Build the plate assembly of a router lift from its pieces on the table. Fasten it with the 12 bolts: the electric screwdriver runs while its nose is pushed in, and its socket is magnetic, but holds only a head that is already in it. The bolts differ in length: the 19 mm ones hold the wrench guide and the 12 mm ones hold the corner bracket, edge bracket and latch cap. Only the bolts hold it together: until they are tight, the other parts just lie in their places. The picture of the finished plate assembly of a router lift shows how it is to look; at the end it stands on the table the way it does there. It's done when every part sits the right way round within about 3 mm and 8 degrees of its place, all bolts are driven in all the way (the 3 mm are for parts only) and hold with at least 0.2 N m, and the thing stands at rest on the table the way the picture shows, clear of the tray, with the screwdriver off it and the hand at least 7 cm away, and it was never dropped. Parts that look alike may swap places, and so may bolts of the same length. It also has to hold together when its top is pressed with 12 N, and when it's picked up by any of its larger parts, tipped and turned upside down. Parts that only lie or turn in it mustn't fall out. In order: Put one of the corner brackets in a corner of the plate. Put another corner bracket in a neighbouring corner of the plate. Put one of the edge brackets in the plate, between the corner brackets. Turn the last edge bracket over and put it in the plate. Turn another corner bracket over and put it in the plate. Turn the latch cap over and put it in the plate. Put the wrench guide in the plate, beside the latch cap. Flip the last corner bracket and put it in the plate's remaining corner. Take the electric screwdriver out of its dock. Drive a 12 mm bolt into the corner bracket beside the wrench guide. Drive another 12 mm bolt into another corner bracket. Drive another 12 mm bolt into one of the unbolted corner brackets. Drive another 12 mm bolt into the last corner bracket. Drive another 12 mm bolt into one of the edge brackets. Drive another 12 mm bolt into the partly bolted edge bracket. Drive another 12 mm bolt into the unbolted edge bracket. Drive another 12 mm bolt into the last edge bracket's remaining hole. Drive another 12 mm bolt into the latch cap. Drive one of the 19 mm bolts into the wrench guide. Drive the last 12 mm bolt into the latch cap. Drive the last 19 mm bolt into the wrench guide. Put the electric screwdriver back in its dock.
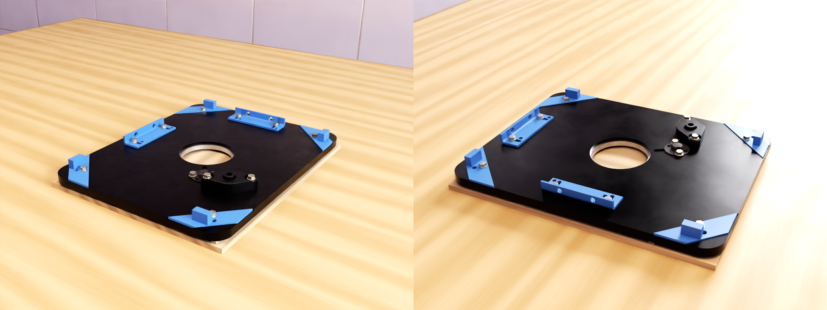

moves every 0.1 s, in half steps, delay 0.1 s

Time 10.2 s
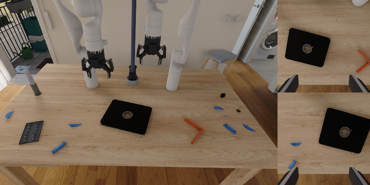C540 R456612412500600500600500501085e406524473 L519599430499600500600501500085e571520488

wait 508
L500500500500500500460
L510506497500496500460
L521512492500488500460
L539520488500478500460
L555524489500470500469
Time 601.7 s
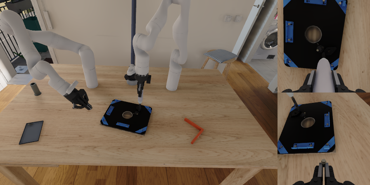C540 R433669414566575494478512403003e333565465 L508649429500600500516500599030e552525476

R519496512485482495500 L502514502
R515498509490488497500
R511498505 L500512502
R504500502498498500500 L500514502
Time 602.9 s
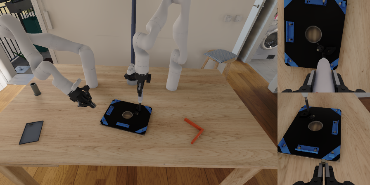C540 R438668416570572494491501400003e329571465 L508648429500600500516500599030e553525477

L500448500
L500458500
L500468498
L502484498
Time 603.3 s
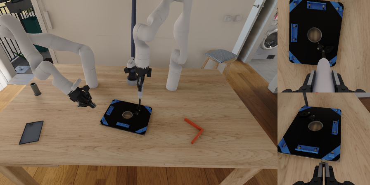C540 R438668416570572494491501400003e329571465 L507638430500600500516500599030e556523481

hold
L500498500
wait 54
L498498498
L487494495502496504500
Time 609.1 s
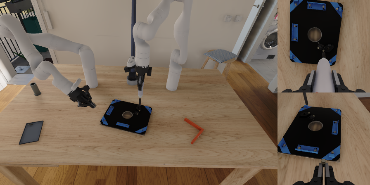C540 R438668416570572494491501400003e329571465 L507637429500600500516500599030e557523481

L471488491503492510500
L450482485506486516500
L432476478506480520500
L421472471508476523500
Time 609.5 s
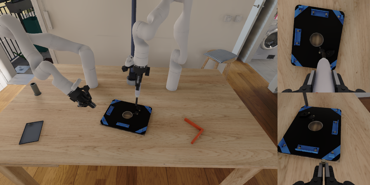C540 R438668416569572494491501400003e329571465 L502635427493600502510499599030e556524479

L415470468509476527500
L410472466509476527500
L408470467509476527500
L410472466509474527500e480514476
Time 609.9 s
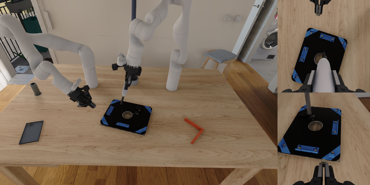C540 R438668416569572494491501400003e329571465 L484629421475597505494493600030e553526473

L416474466508474525500
L425484475506480522500
L440494482504486518500
L461506492501492512500
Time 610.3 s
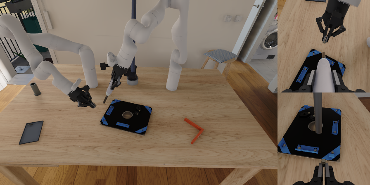C540 R438668416569572494491501400003e329571465 L467624414459591506479484596030e548529468

L478514498501496506500
L488512503
L494506503
L498502500
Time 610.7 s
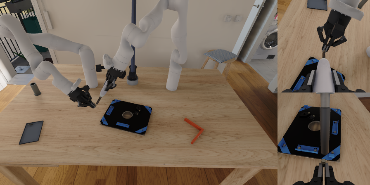C540 R438668416570572494491501400003e329571465 L461627414454588505476482595030e547531466

hold
L500502500
hold
hold
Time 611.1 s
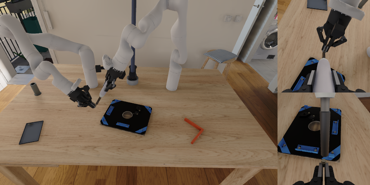C540 R438668416570572494491501400003e329571465 L460627414454588505476482595030e547531466

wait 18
L498500502
L498506502
L496508504
L496508502
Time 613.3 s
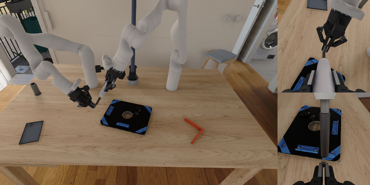C540 R438668416570572494491501400003e329571465 L460628414454588505476482595029e546531466

L494504501
L496504500
L496504500
L498502500
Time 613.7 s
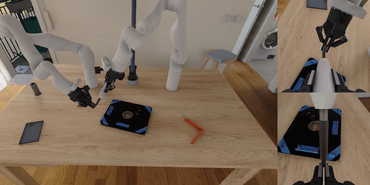C540 R438668416570572494491501400003e329571465 L459629414454589505476482595029e546531465

L500504500
L500502500
L498502500
R500498500 L498502502
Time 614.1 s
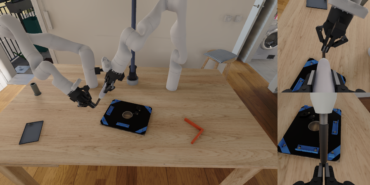C540 R438668416569572494491501400003e329571465 L459630414454588505476482595029e545532465

L498504502
L498502502
hold
hold
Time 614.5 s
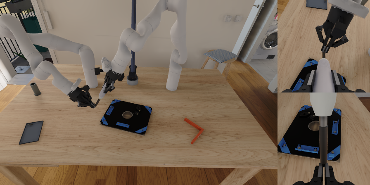C540 R438668416569572494491501400003e329571465 L458631414453588505476482595029e545532465

hold
hold
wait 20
R500500500500500500514
R500500500500500500507
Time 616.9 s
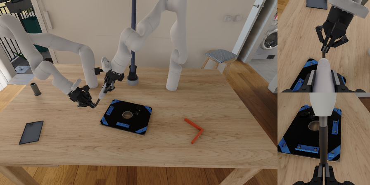C540 R438668416569572494491501400003e329571465 L458631415454588504476483595029e545532465

hold
hold
hold
hold
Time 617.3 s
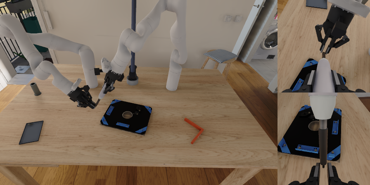C540 R438668416569572494491501400013e329571465 L458632415454589505476482595029e545532465

R494494501 L506490497
R484482500 L512478497
R466470499504504500500 L534474503499500494500
R448464503510510503500 L564488518498500482500
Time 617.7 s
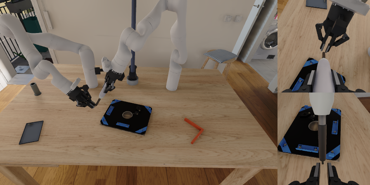C540 R436665416569572494490501400013e328569470 L460629414454589505476482595029e547531466

R442472500517518504500 L587508528497500474500
R449490495523522506500 L595518531497500468500
R457506492525526506500 L604522532497500466500
R461508494527528505500 L606522536497500464500
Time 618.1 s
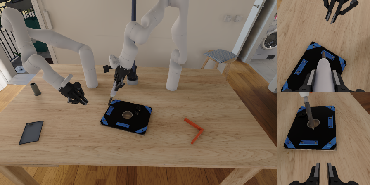C540 R426661416567574494479511403013e329564477 L475630419469595503473488596029e549528472

R461508492525530508500 L606524534495500466500
R459508490525530508500 L600530537497500466500
R459510490525528508500 L577538531497500474500
R461508490525528508500 L542546518498500484500
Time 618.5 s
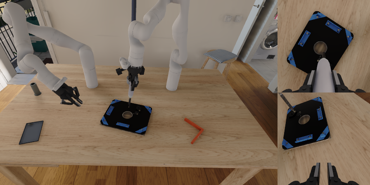C540 R416663414561579494456528415013e335557477 L499637427495600500471498596029e552524480

R463506490523530508496 L517544508e477508494
R459504490523532508500 L504534504502500496500
R457506490523532508500 L500518500
R461508490521530508500 L500512498
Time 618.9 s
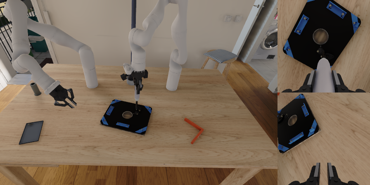C540 R407664412556583495437539433008e340552476 L502645429500600500471500596029e548526479

R461510492521530508500 L502508500
R461508494521532508500 L500504500
R461508494521532508500 L500502500
R461508492519532508500
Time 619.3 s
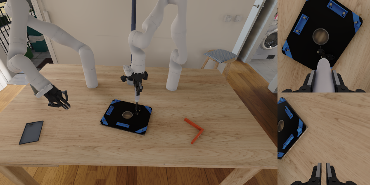C540 R400666411551586496423544453008e344549475 L502647429500600500471500596029e548526478

R461508492519532508500
R461508492519532508500
R461508494519534508500
R459508492517534510500
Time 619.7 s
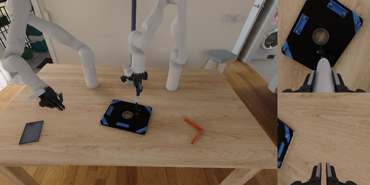C540 R392668409546589497413544479008e348546472 L502647429500600500471500596029e548526478

R459508494517534508500
R459508494517534508500e513496489
R459510492515534509500
R463508488515534511500
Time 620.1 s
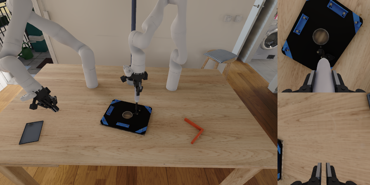C540 R383669408540592498409540507008e352544470 L502647429500600500471500596029e548526478

R461506488515536511500
R461504490515534509500
R457508492513534509500
R457508492513534509500
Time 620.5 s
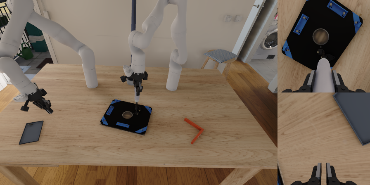C540 R374671406533594498412532534008e356543466 L502647429500600500471500596029e548526478

R457510492513536509500
R459510492513536509500
R461512492511536511500
R461508492509536511500
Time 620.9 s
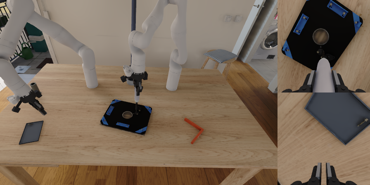C540 R365673404528596500422523559008e358544462 L502647429500600500471500596029e548526478

R459506492509536511500
R459504490509536509500
R463506490509536509500
R459508490509538509500
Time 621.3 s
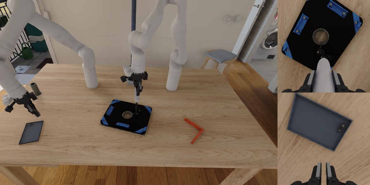C540 R357674402521598500439513578008e361544458 L502647429500600500471500596029e548526478

R459508492509536509500
R457508494507536511500
R461516494507536511500
R461530496507534509500e498518476
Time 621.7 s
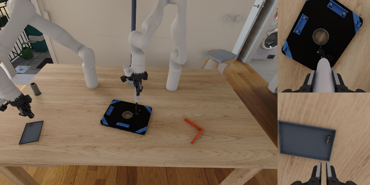C540 R349676401515599501462505592008e363545454 L502647429500600500471500596029e548526478

R474546497505524506500
R486552499502512504500
R498546498
R502532500
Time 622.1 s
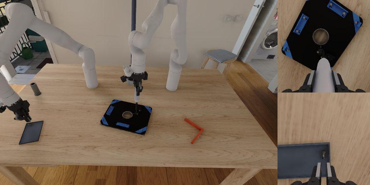C540 R343684400511599502479500598008e362550448 L502647429500600500471500596029e548526478

R502520500
R500516502
R500514500
R498510498
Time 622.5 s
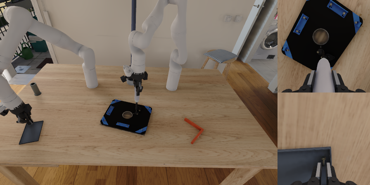C540 R343690400510599502479500598008e360553446 L502647429500600500471500596029e548526478

R498506496
R498504496
R500504496
hold
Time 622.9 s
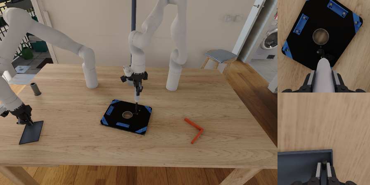C540 R343691399510599502479500598008e360554445 L502647429500600500471500596029e548526478

hold
hold
R500500502
hold
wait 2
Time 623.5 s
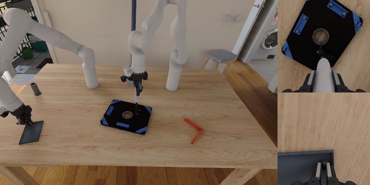C540 R343691399510599502479500598008e360554445 L502647429500600500471500596029e548526478

hold
hold
hold
hold
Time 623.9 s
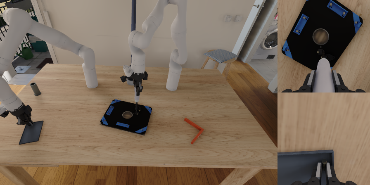C540 R343691399510599502479500598008e360554445 L502647429500600500471500596029e548526478

hold
hold
hold
hold
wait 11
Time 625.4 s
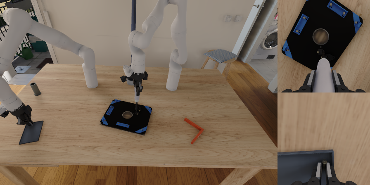C540 R343691399510599502479500598008e360554445 L502647429500600500471500596029e548526478

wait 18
R500500500500500500492
L500500500
L500500498
L500502498
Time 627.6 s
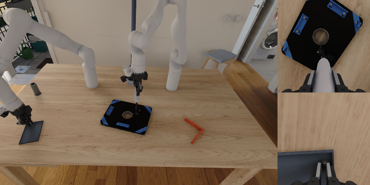C540 R343691399510599502479500598006e360554445 L502647429500600500471500596029e548526478

hold
L500502500
L500502502
L500504502
